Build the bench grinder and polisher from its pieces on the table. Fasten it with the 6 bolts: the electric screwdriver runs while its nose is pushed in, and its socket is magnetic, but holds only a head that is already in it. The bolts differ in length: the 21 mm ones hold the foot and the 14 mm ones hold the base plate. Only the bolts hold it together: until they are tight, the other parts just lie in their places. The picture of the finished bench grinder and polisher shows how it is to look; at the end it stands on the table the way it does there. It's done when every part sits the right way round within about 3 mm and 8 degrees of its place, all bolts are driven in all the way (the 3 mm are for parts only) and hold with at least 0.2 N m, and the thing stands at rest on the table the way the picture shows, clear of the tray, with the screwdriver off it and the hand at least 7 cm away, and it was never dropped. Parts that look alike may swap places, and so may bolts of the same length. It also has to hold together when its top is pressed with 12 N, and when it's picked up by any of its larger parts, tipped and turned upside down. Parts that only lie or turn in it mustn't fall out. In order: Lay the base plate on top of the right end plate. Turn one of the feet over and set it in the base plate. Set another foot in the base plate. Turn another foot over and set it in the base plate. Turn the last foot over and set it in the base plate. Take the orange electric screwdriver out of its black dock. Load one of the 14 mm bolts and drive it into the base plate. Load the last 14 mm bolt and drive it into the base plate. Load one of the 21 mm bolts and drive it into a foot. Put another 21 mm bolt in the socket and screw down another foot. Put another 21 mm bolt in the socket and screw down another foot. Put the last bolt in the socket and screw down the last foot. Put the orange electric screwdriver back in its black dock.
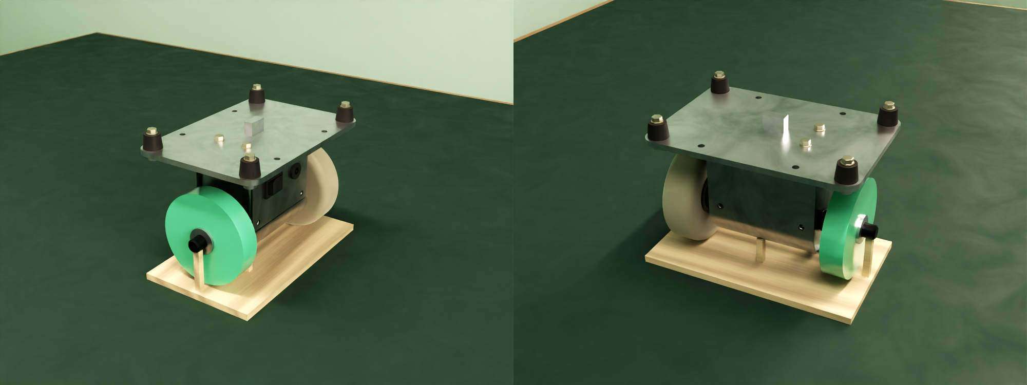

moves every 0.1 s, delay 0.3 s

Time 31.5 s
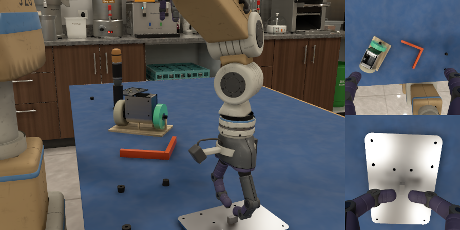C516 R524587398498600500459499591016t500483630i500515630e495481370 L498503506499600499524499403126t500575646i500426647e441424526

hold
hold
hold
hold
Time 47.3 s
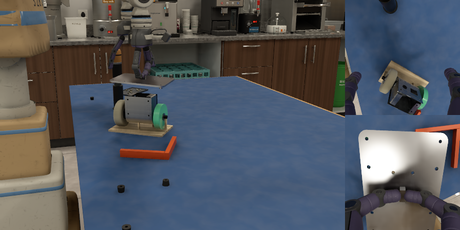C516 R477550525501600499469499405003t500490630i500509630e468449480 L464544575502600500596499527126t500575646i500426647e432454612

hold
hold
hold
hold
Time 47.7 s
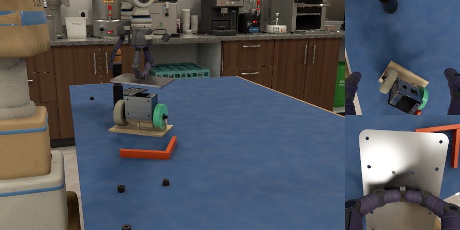C516 R477550525501600499469499405003t500490630i500509630e468449480 L464544575502600500596499527126t500575646i500426647e432454612

hold
hold
hold
hold
hold
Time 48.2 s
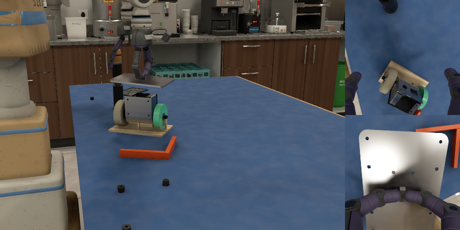C516 R477550525501600499469499405003t500490630i500509630e468449480 L464544575502600500596499527126t500575646i500426647e432454612

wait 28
R499498500
R498499502
R497503509499500500500
R495507518
R493510524498501501500
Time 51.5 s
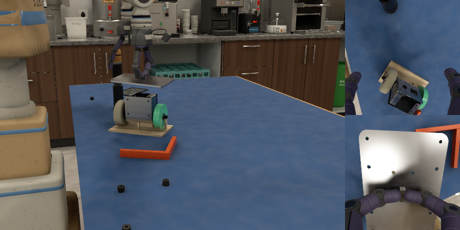C516 R477550525501600499469500405003t500490630i500509630e468449480 L464544575502600500596499527126t500575646i500426647e432454612

R493510527
R493511523499500500500e490521526
R495513516499500500500 Le500498498
R497513509e496520513
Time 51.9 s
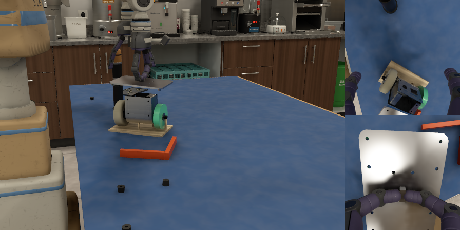C516 R476553532500600497468497405003t500490630i500509630e465452488 L464544575501600500596499527126t500575646i500426647e432454612

R499511503
R499509499
hold
R499499499
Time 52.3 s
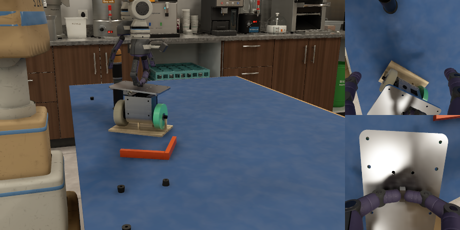C516 R474559540499600495468495405003t500490630i500509630e462460497 L464544575502600500596499527126t500575646i500426647e432453611

hold
hold
hold
hold
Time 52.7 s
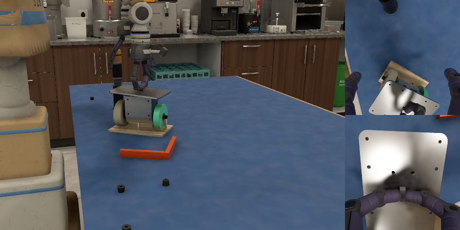C516 R474562540499600495468495405003t500490630i500509630e462463497 L464544575501600500596499527126t500575646i500426647e432453611

hold
hold
hold
hold
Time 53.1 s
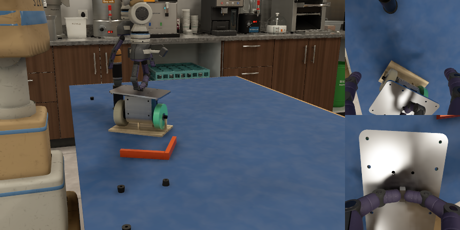C516 R474562540499600496468496405003t500490630i500509630e462463497 L464544575502600500596499527126t500575646i500426647e432453611

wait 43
R499499499
R499500499
R499500500
R500500500
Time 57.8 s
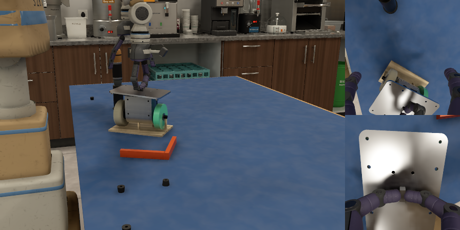C516 R474562540499600496468496405003t500490630i500509630e462463497 L464544575502600500596499527126t500575646i500426647e432453611

R500500499
R500500499501501499500
R500500499
R499500498
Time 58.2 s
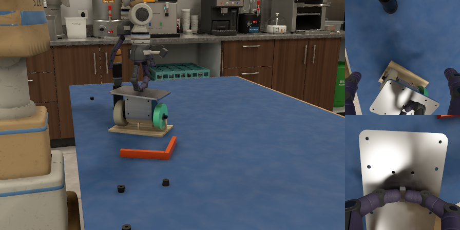C516 R474562540499600496468496405003t500490630i500509630e462463497 L464544575502600500596499527126t500575646i500426647e432453611

hold
hold
R499499499e500506501
Le500501500
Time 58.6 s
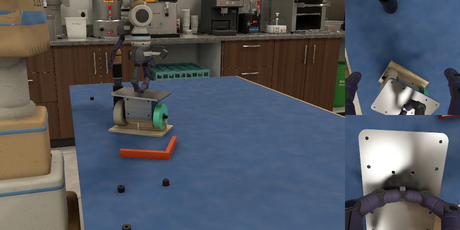C516 R475563540500600496467496406003t500490630i500509630e463464497 L464544575502600500596499527126t500575646i500426647e432453611

R498500499
hold
R499498499 L499499499
Ri500491495
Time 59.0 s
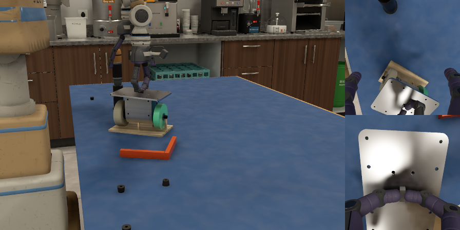C516 R475563540500600496467497406003t500490630i500509630e463465497 L464544575502600500596498527126t500575646i500426647e432452611

hold
hold
hold
hold
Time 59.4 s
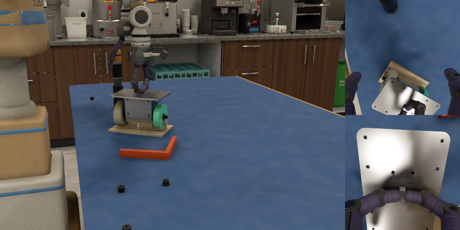C516 R474564540500600496467497406002t500490630i500509630e463466496 L464545575502600500596499527126t500575646i500426647e432453611

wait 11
R499499499t500505497i500492496
Rt500502499i500497499
R499498500t500499500i500501500
Rt500497500i500503500
Rt500495500i500505500
Rt500495500i500506500
hold
hold
hold
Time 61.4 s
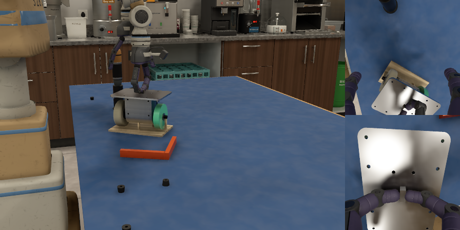C516 R475564540500600496467496406007t500487630i500511630e463466497 L464545575501600500596499527126t500575646i500426647e432453611

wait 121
L499498500t500498501i500502501
R499497498 L498497503t500499500i500501500
R499495498 L498493509t500497500i500503500
R500490497 L497485521t500494502i500510503
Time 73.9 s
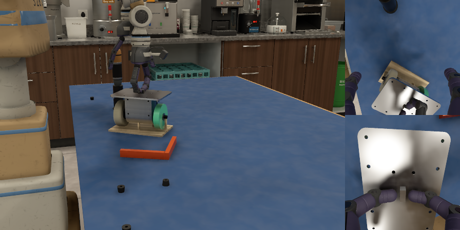C516 R475564540500600496467497406015t500484630i500516631e463466497 L464545575502600500596499527126t500575646i500426647e432453611

R501485492 L496478533500499500500t500485504i500522505
R503484481 L494473541t500477504i500535504e481481529
R504485469500501500500 L494471543500499500500e477475525
R505487459501502500500 L493470541t500485500i500524499
